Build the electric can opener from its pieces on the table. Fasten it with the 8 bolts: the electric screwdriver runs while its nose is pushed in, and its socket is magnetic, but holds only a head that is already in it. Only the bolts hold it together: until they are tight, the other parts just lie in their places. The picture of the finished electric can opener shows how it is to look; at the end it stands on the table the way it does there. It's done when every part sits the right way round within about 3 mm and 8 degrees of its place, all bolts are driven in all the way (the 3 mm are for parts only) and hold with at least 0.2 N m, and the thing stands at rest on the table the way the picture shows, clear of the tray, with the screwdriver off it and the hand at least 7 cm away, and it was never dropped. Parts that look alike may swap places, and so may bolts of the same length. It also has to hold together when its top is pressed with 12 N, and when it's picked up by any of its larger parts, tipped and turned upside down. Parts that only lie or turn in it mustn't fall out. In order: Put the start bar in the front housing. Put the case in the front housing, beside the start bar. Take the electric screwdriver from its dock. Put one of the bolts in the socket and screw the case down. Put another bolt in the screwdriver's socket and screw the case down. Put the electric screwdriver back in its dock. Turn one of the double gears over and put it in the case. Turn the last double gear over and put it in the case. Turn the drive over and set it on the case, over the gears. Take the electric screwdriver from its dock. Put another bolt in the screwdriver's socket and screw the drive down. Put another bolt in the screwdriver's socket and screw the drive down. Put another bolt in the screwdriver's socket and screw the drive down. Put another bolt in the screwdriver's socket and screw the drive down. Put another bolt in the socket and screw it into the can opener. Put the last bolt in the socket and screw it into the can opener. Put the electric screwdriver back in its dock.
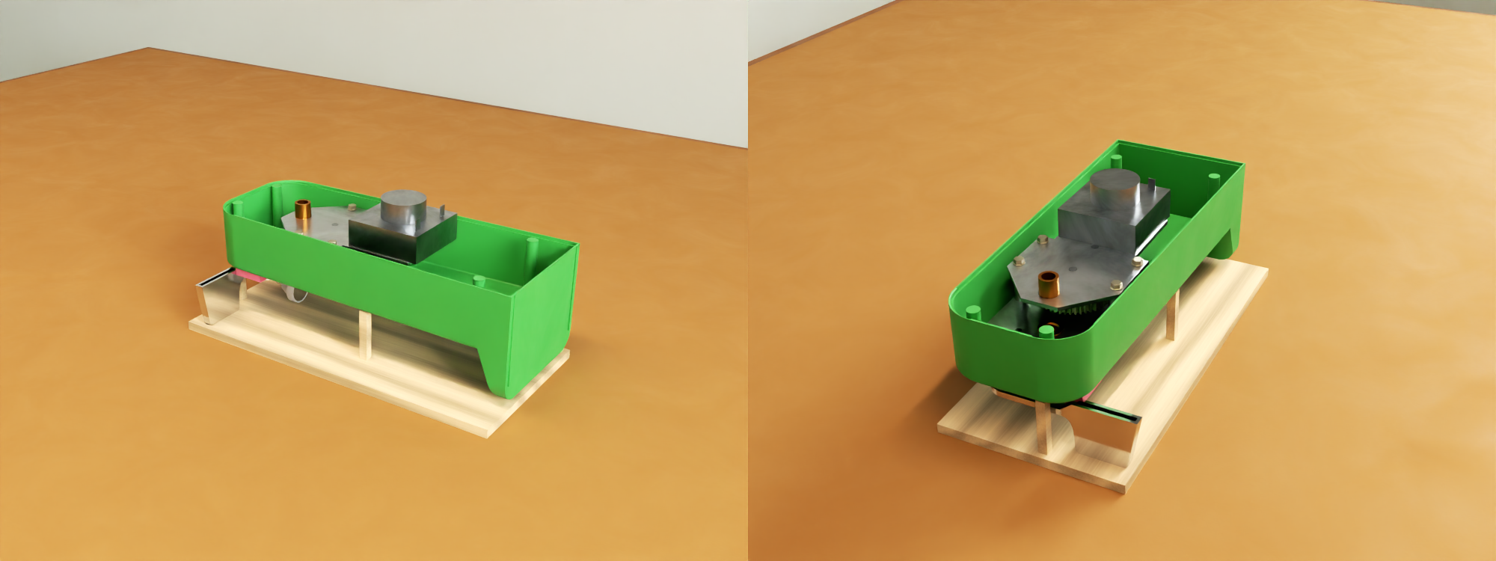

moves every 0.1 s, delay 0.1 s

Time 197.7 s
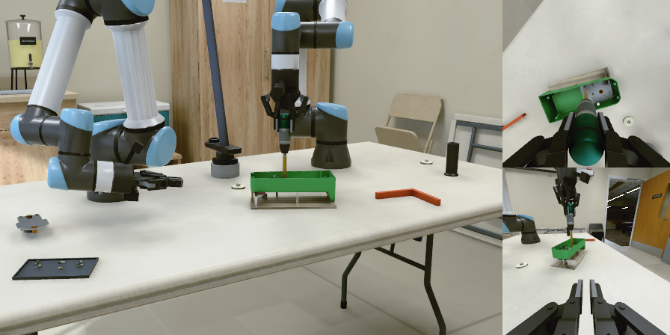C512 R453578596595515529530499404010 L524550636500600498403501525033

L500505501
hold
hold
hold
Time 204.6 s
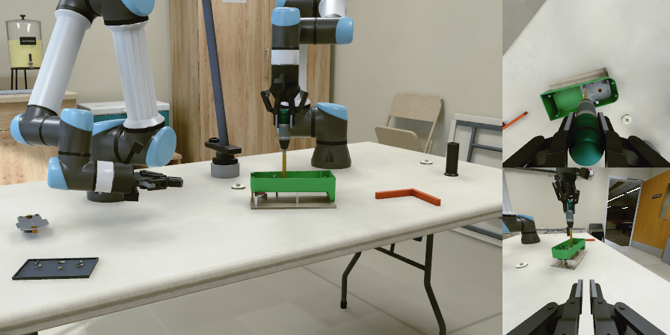C512 R453578596595514529530499404010 L524544637500600497403500525033

L513461507500496500500
L528470514500492500500
L541486521501487500500
L545495525501486500500
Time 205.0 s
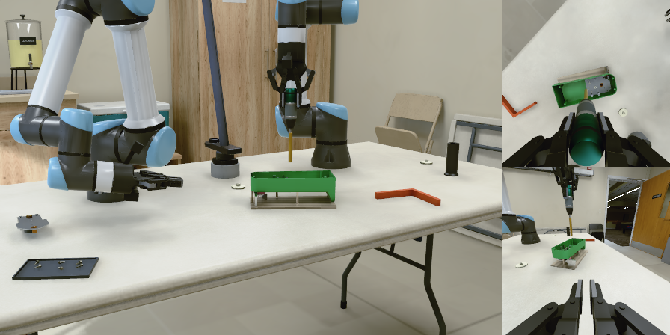C512 R453578596595514529530499404010 L533531641500600497401500516033

L546496527500486499500
L546496527500485499500
L546496527501485499500
L546497527501485499500
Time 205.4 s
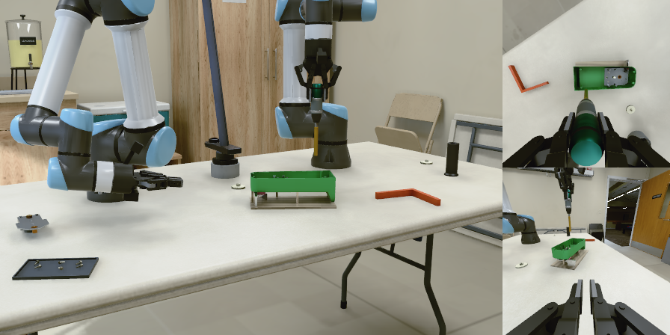C512 R453578596595514529530499404010 L553529653500600497400500494033

L547499528500486499500
L547499527500486499500
L547498526501485499500
L547497526501485499500
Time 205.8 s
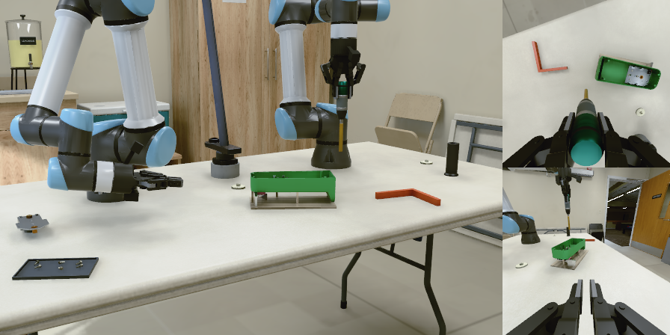C512 R453578596595514529530499404010 L574529665501600497404500473033

L547498527501486499500
L546497526501486499500
L546496525501485500500
L546496524501485499500
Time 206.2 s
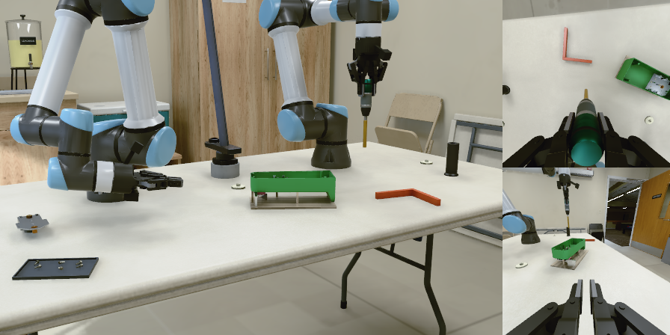C512 R453578596595514529530499404010 L594528677501600498412500453033

L546497525501485499500
L546497525500486499500
L547497525500486499500
L548498526501485499500
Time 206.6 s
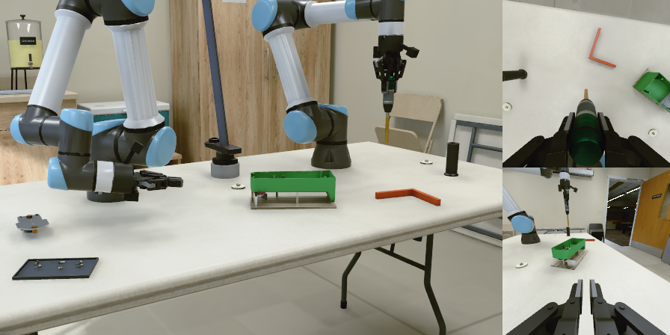C512 R453578596595514529530499404010 L614527688502600498424500435033

L547498526501485500500
L546498525501486500500
L546498525501486499500
L546497525501485499500
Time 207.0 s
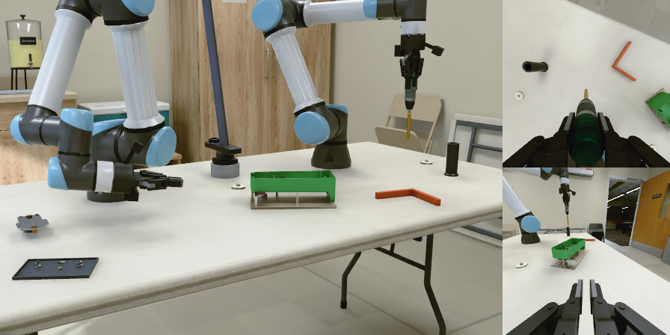C512 R453578596595515529530499404010 L634526700502600499440500420033

L548496525501485499500
L547497526500486500500
L545498527500486500500
L546497526501486499500
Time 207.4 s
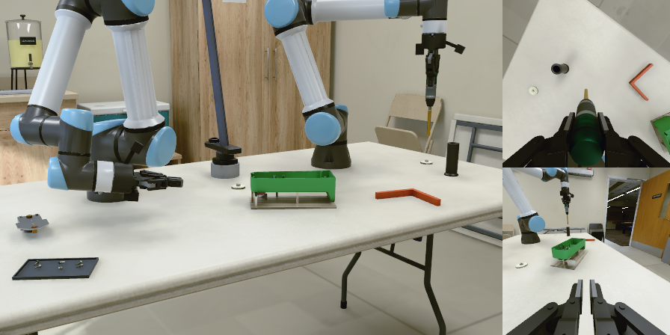C512 R453578596595515529530499404010 L654525711502600499460500409033

L546498525501486499500
L542502523501486499500
L535507520500489500500
L522513512500493499500
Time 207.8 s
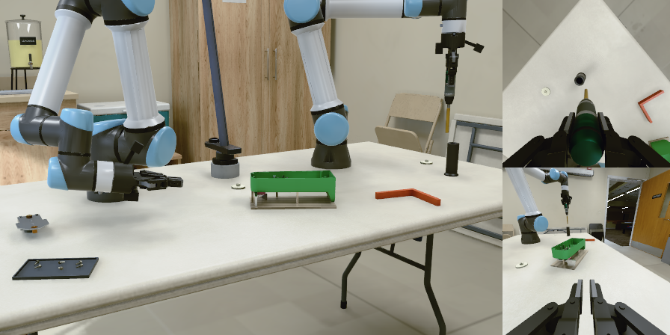C512 R453578596595514529530499404010 L672525722502600500479501402033

L508516504
L500510500
hold
L500499499
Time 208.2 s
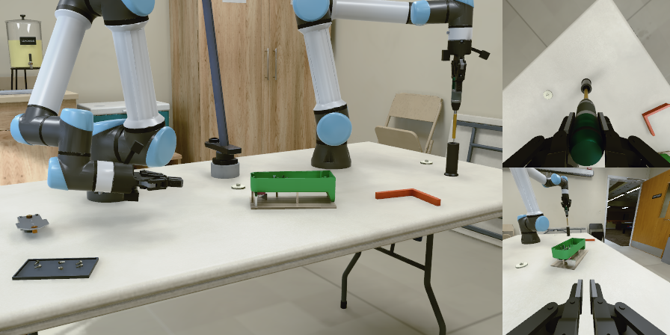C512 R453578596595514529530499404010 L676531724503600500483501401033

hold
hold
hold
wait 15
L500503500500500501500
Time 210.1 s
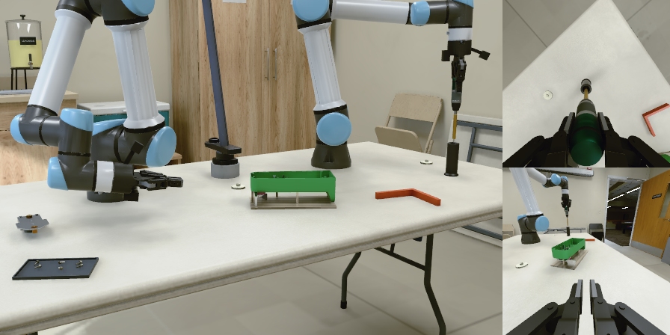C512 R453578596595515529530499404010 L676531724503600500483501401033

L500510500
L499520500
L499529500
L499536499
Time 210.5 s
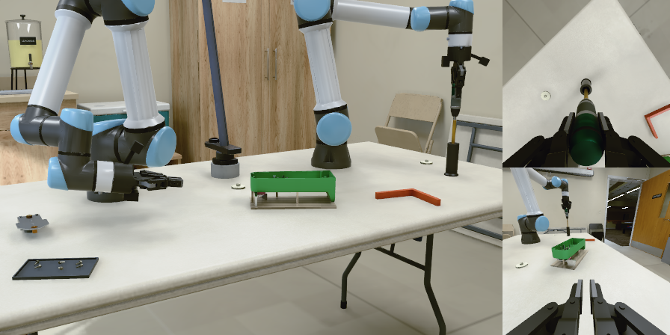C512 R453578596595514529530499404010 L676539724502600500483500401033

L499538498
L499534499
L500528500
L501521501
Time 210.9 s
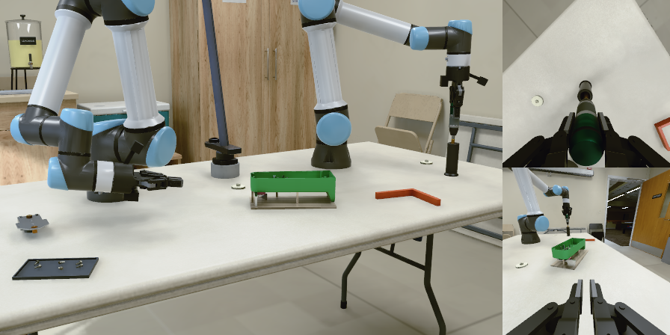C512 R453578596595515529530499404010 L676555724502600500483500401033

L501514501
L501510500
L500508500
L500504500
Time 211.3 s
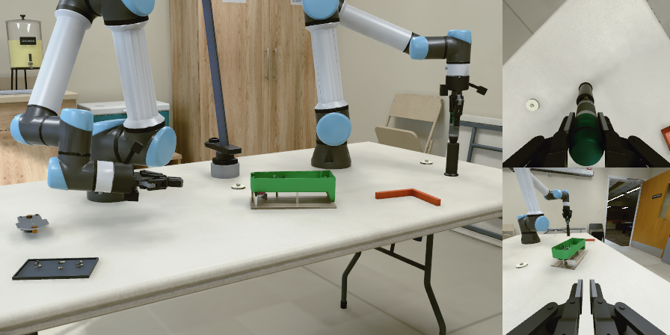C512 R453578596595515529530499404010 L676560724502600500483501401033

L499502500
hold
L499500500500500501500
hold
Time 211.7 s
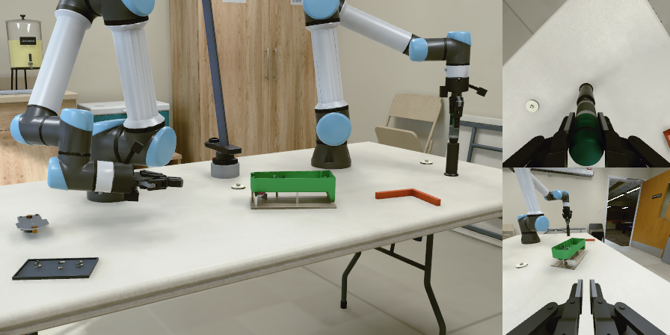C512 R453578596595515529530499404010 L676561724503600501483501401033

hold
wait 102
L499501500500500501517
R502500507499495502500
R505501516498488505500 L499500500
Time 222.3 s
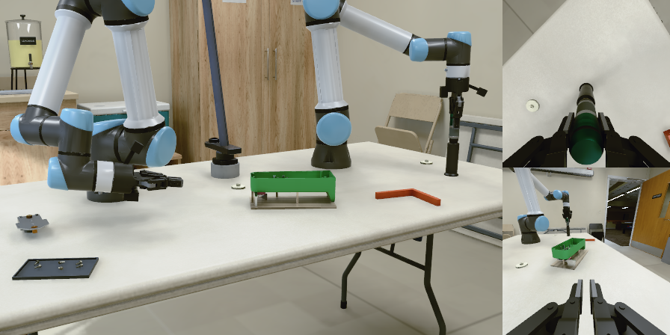C512 R453578597593516532532499405010 L676561724502600501483501401051

R510502526496479508500
R514504536494472511500
R516506543491468513500 L500493500
R517507546489468514516 L500484500
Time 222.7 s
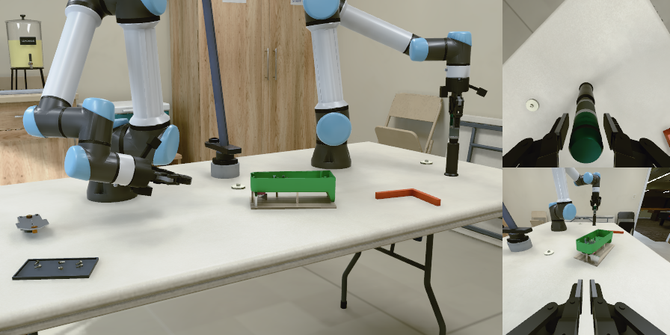C512 R459580612571533562566499425010 L676560724502600501483501401050

R517506546487468514500 L500474501
R517506545486469513500 L499468501
R517506545484470512500 L499464500
R517506546481470511500 L499463499
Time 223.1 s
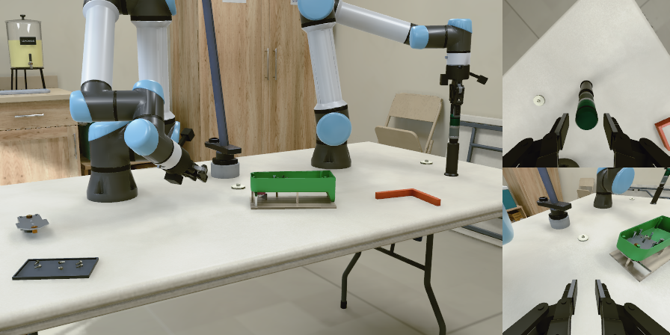C512 R466583632528558576593503464026 L675546724502600501483501401050

R517506545479471509500 L500469499
R519506545477472506500 L500477500
R521506546476473503500 L500487500
R522505548475474500500 L500495500
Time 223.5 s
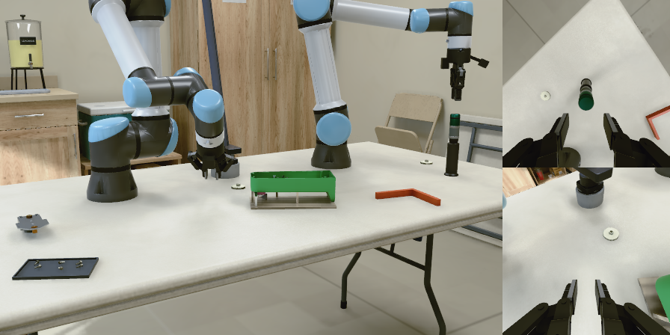C512 R475586652490583556600508505026 L675536724502600501483501401050

R522505548475476496500
R522506546476478492500
R521506545478480489500
R520505543481482487500
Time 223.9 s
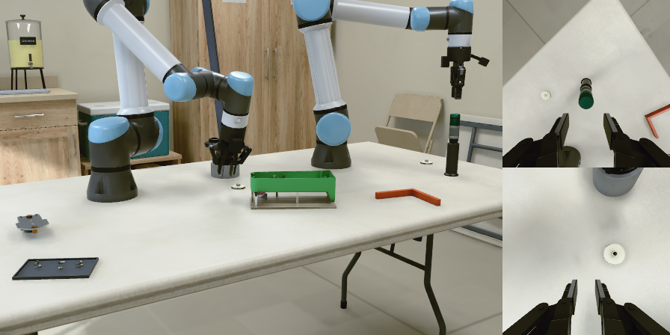C512 R485588672486597517593507537026 L675536724502600501483501401050

R517504535486486487500
R513504527490490489500
R507503515495495493500
R503501505499498497500
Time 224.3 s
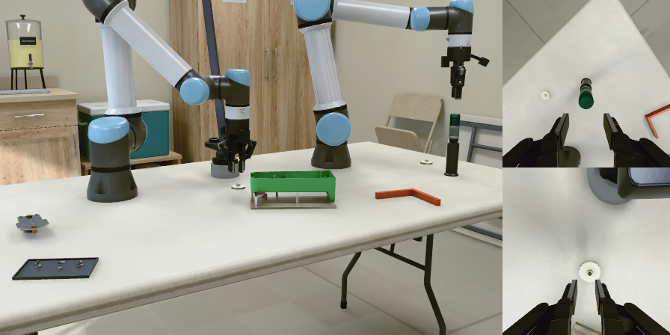C512 R490589685499600499586502551026 L675536724502600501483501401050

hold
R500501499
hold
hold
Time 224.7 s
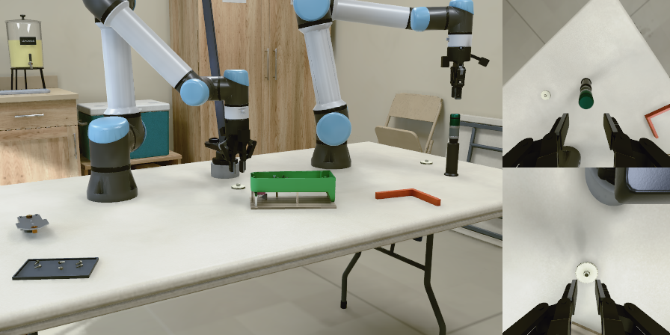C512 R491589685500600500586501551026 L675536724502600501483501401050

hold
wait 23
R500503500
R501510499
R501516498
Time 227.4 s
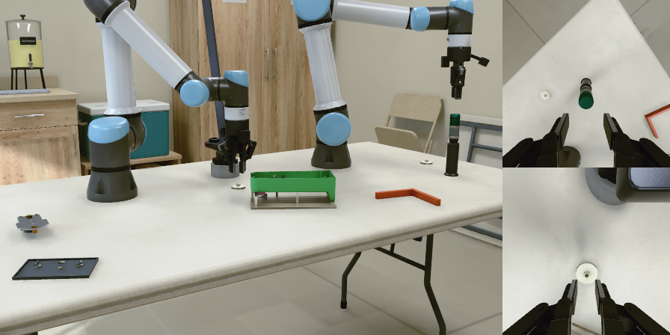C512 R491591684500600500586500551026 L675536724502600501483501401050

R501518498
R501517499
R500514500
R500509500
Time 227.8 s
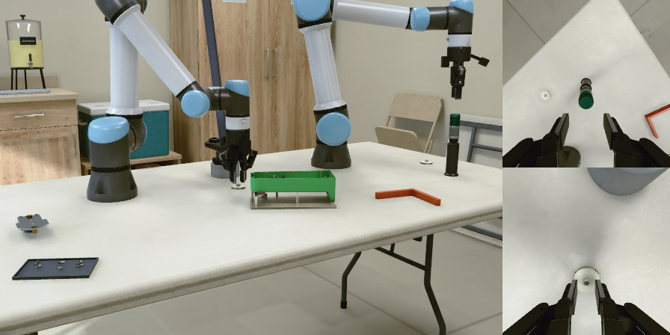C512 R491598684499600500586501551026 L675536724502600501483501401050

R500504500
R500501500500500500474
hold
hold
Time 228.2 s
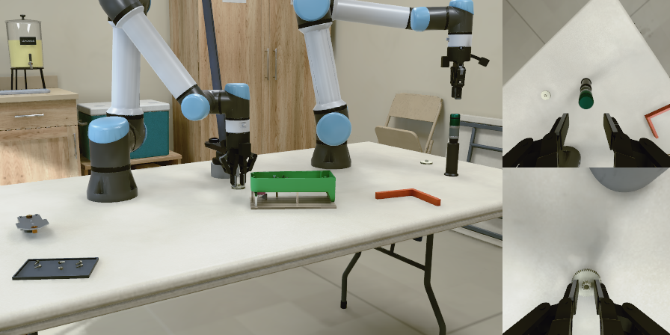C512 R491599684499600500586501551012 L675536724502600501483501401050

hold
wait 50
R500493500500500499500 L495501497499503504500
R502483500 L487504492499508509500
R514476500499501494500 L478508487498515516500
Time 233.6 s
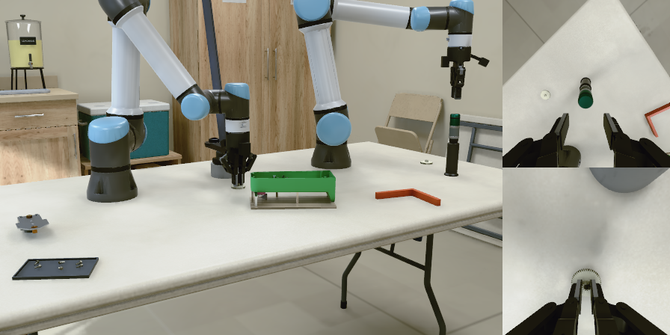C512 R491597684500600500586500551012 L674536723498600500480499402050

R529474500498502488500 L470511482496519523508
R540475499497502483500 L464514478494521527500
R545477498496502480500 L460514477493522528500
R549479497497503479500 L459514477493521529500
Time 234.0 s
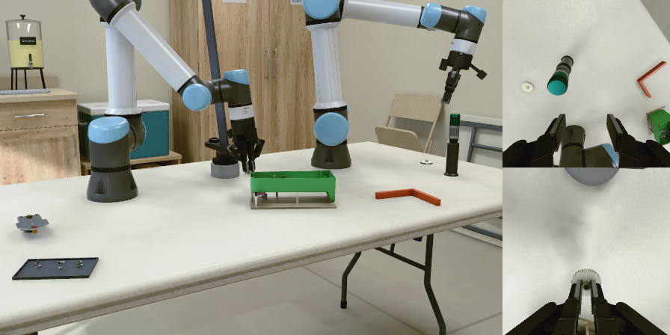C512 R504586684519598496586485549012 L660542715465594499455482412058

R552480496497503478500 L459513477492520531500
R552480495498503477500 L459514476491518532500
R551478496498503476500 L457515475491517533500
R549479497498503476500 L456515475491515533500
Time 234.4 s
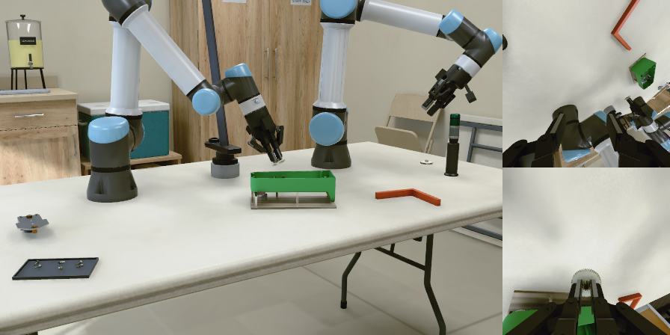C512 R527577682548587491580460546012 L642548704428569505447450431058

R549481498498502477500 L456514475491513533500
R550481498499502477500 L456514474491510534500
R549480498500503476500 L457514474492507534500
R548480498500502476500 L457513473494504533500
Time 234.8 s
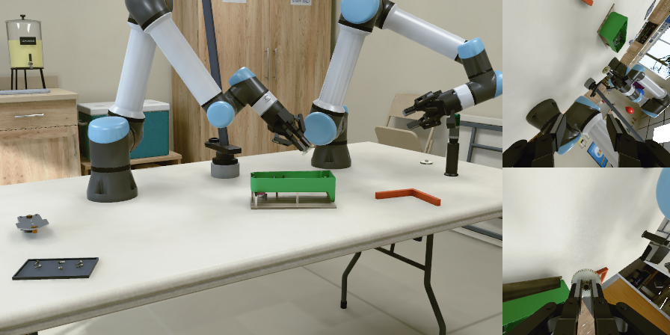C512 R548568681573567487565438544012 L623554693406529514467421449058

R548481497500502476500 L455513472495502533500
R545482498501502477500 L456512475496500530500
R541482499501502479500 L457511479498499525500
R533485499501501483500 L464506487500498516500
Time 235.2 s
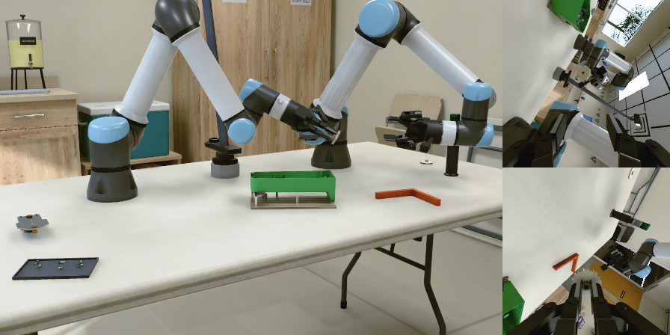C512 R568560681590541485543419541012 L604559682403486518505411456058

R524489499501500487500 L473500496500498508500
R514494499500500491500 L484498500
hold
R501501500500500499500
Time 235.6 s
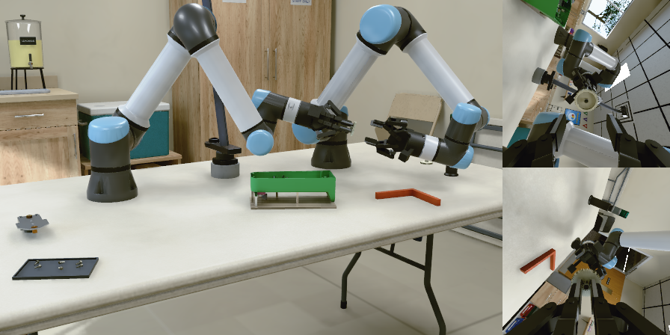C512 R576556680595526485530413540012 L593560680405475516515412456058

hold
hold
hold
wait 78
L496499499
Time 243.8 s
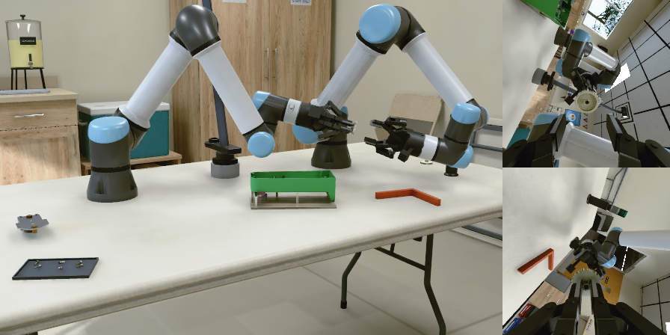C512 R577556680595525485530413540012 L594560680404475516515412456058

L489498499
L484496500
L483496501
L484496502
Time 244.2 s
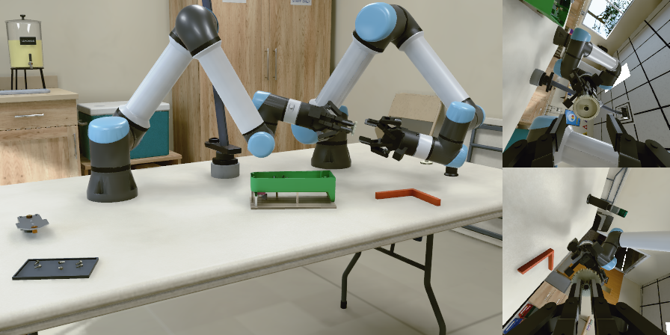C512 R577556680595525485530413540012 L588559680404475516515412456058

L487497502
L492498501
hold
L499499500500500500460
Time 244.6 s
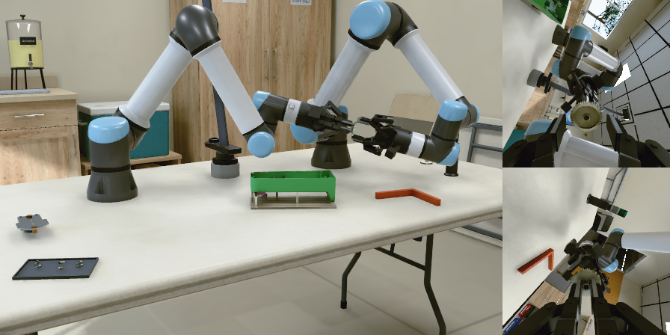C512 R577556680595525485530413540012 L584558680404475516515412456058

L500499500500500500460
L500500500500500500460
L500500500500500500490
L500500500500500500490
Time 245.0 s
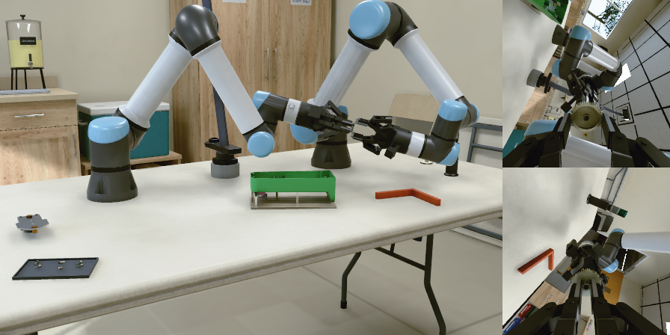C512 R577556680595525485530413540012 L584558680404475516516412456045

L500500500500500500490
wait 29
R500500500500500500518
hold
hold
hold
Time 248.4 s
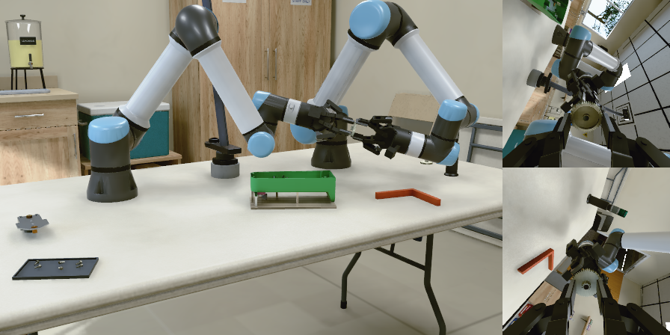C512 R577556680595525485530413540030 L584558680404475516516412456045

hold
hold
R498499500
R490496501
R480494500500501500500
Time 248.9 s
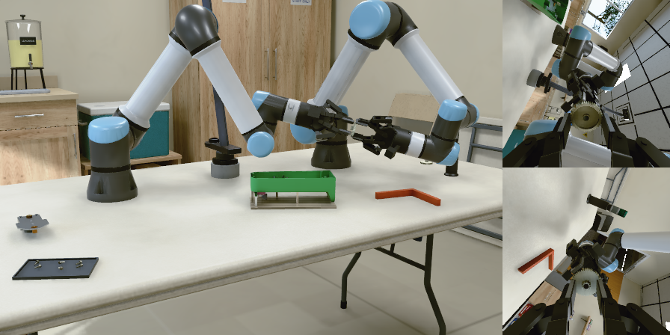C512 R575555681596525485529413540030 L584558680404475516516412456045

R473495488500503500500
R471496473500506500500
R473498461500508500500
R476499455500509500500 L501500500500501499500
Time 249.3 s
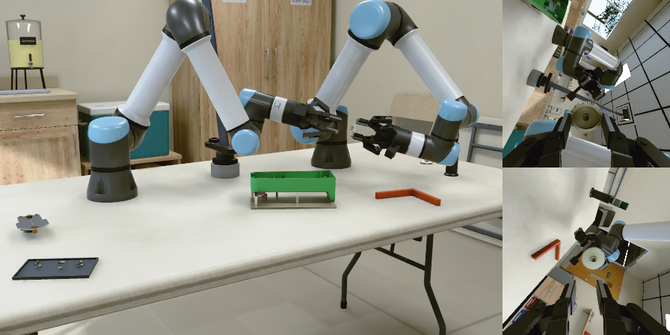C512 R563553670594525477532413537030 L584558680404475516516412456045

R478500451500510501500 L506503497501503497500
R477500449500511501500 L507507493502507494500
R476500450500510500500 L494509489504515487500
R475501451500510500500 L476509486505521479500
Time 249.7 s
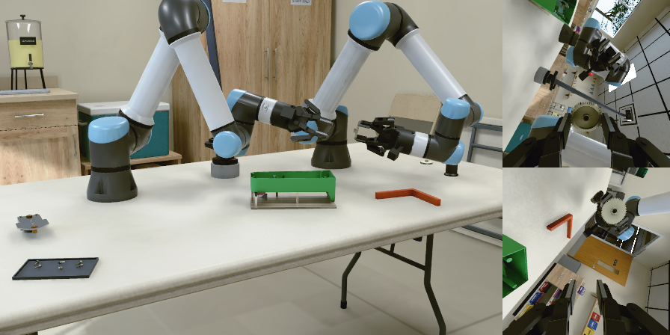C512 R553553649590525465537413532030 L584560677405485527500412452045

R476500452500510500500 L467509485504523473500
R477499452500511500500 L465509483503521470500
R477500451500511500500 L464509483501519468500
R478500452500510500500 L464509484499516468500
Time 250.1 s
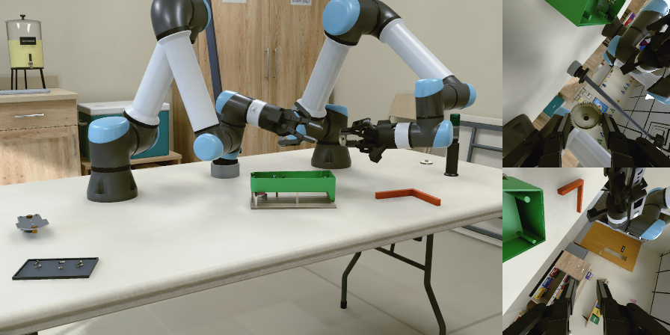C512 R543553629584526452542413526030 L570564670420522556449427455045

R477498452500510500500 L463509482497513466500
R476497453500510500500 L463509480493511465500
R476499452499510500500 L460510479489508465500
R476501451500510501500 L459510479486505466500
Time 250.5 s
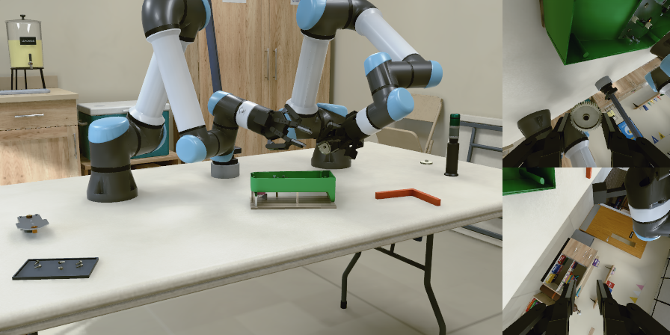C512 R532552607576525440545413520030 L553568661453560564412461472045

R477501452500510500500 L460510479482502468500
R477500453500510500500 L460510478478499470500
R476500452500510500500 L459510477473495474500
R476500452500510500500 L459510478470492478500
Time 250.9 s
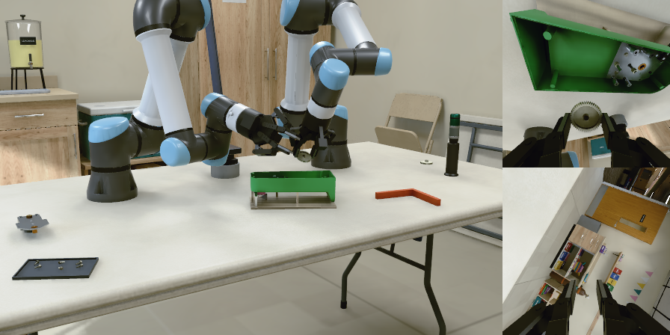C512 R522553586567526430547413513030 L536572651487590541403497477045

R476501453500510500500 L460510478469491485500
R476501454499510500500 L463512479471491490500
R476501454499510500500 L476515487480493495500
R477500454500510500500 L489518495489496499500
